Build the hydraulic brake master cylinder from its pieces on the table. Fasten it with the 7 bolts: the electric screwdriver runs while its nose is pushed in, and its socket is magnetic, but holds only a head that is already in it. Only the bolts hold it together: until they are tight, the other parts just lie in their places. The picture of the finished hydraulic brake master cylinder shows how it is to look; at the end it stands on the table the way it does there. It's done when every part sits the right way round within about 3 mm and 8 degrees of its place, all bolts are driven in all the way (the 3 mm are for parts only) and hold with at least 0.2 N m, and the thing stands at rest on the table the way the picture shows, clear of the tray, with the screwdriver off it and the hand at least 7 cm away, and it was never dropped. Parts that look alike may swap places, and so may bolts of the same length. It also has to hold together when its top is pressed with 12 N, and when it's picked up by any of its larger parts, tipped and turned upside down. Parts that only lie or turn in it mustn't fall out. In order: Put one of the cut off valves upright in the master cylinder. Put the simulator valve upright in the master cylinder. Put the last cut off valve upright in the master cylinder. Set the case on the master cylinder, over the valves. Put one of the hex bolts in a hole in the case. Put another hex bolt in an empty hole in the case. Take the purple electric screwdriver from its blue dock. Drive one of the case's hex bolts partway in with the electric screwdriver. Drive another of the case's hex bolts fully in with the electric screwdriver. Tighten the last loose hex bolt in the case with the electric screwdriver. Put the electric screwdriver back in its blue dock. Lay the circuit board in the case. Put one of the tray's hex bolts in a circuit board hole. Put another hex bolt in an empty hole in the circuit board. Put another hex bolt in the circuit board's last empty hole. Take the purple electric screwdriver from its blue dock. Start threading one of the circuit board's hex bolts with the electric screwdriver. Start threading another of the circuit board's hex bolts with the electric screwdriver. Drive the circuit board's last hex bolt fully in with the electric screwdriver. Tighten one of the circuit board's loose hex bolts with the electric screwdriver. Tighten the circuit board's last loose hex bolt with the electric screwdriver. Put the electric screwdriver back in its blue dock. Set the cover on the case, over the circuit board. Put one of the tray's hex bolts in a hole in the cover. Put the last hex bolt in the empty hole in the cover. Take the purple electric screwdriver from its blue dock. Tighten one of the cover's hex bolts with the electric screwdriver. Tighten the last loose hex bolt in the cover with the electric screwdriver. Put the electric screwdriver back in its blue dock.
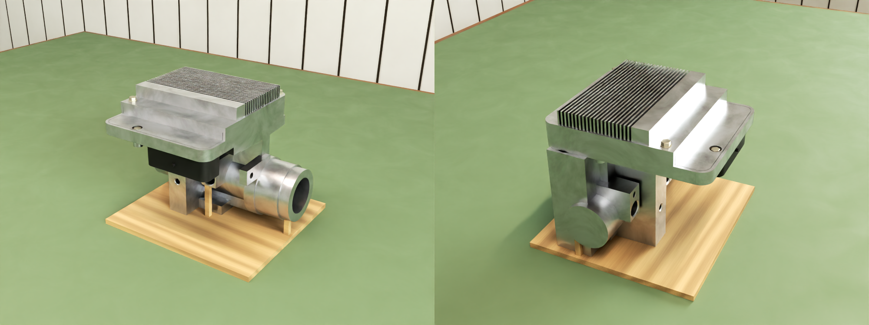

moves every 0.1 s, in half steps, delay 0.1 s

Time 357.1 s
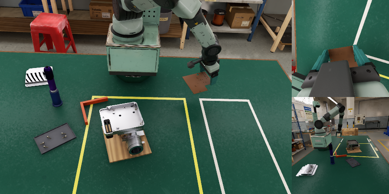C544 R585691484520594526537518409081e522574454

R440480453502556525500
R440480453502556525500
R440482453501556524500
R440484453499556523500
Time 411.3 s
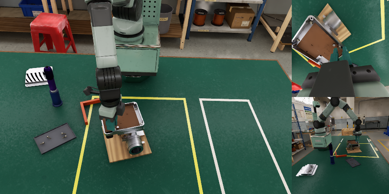C544 R479682395500600499475499403016e468566453

hold
R500500500500500500497
hold
R500500500500500500497
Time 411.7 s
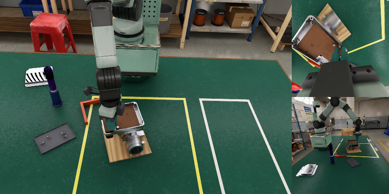C544 R479682395500600499475499403010e468566453

hold
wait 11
R500494500
R500482500
R501480507500488500500
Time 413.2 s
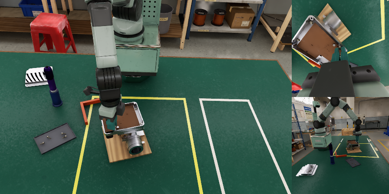C544 R479681395500600499475499403008e468566453

R505486515500472500500
R508492523500456500500
R509494525500444500500
R509496525500440500500
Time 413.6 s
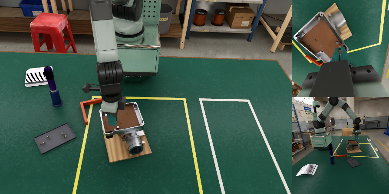C544 R479678398500600499494499400008e467563456

R510498524500440500500
R510500524501440498500
R507500525503438499500
R507500525500440500500
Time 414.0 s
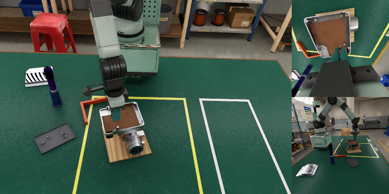C544 R481678403501600499539499408008e463562459

R510500524500440500500
R510500524500440500500
R510502524500440500500
R509500525500440500500
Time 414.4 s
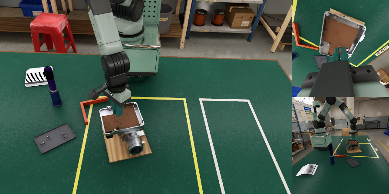C544 R483678409501600500576499435008e459561461

R509500525500440500500
R509502525500440500500
R510502528500438500500
R510502528500440500500
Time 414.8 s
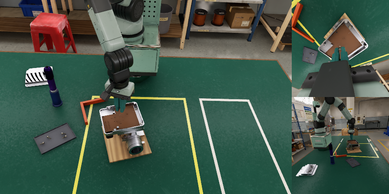C544 R485678414500600500597500476008e456560463

R512504529501442498500
R511508531501448498500
R509510530500460500500
R508512523500476500500
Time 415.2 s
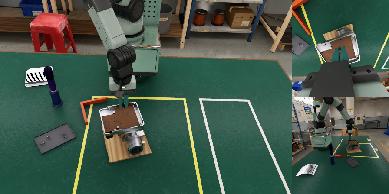C544 R487679421501600500598499518008e453561465

R504518510
R501520503
R500520500500500500500
R497514501
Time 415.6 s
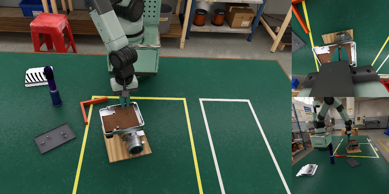C544 R489682424501600500596499529008e453562463

R499506502
hold
hold
hold
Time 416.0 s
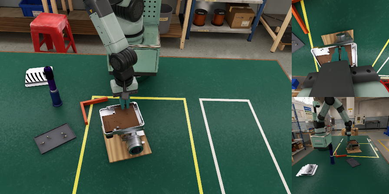C544 R488684424501600500596499529008e453563462

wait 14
R500502500
R501504498
R501504498
R503502499
hold
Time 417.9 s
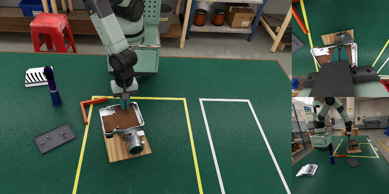C544 R489685424501600500596499529008e453563462

R500502500
hold
R498500499
hold
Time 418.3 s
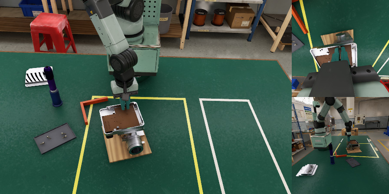C544 R489685423501600500596499529008e453563462

R501500498
hold
R501500503
hold
R500502500
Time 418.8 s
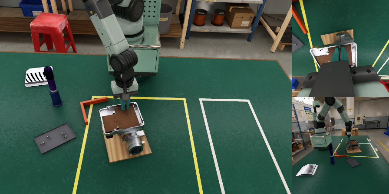C544 R489685423501600500596499529008e453563462

R501504498
R500506500
R500506500
R500508500
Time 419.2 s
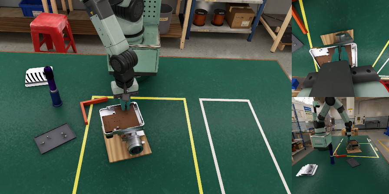C544 R489686423501600500596499529008e454564461

hold
hold
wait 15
R499500502500500500505
hold
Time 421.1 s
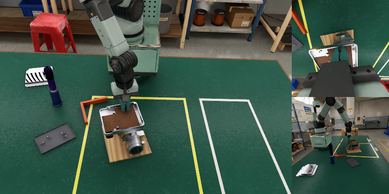C544 R489687423501600500596499529008e454564461

hold
hold
hold
hold
